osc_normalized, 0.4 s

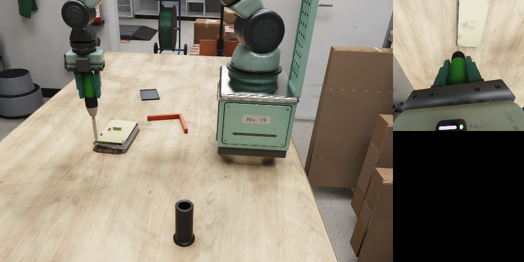R 475 54 193, -1 2 -100, -98 -18 0, 36. Camera 110 936 563, 5 -88 -47, -100 -7 3

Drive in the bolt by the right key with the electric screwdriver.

[0.000, 0.000, 0.000, 0.000, 0.000, 0.000, 0.45]
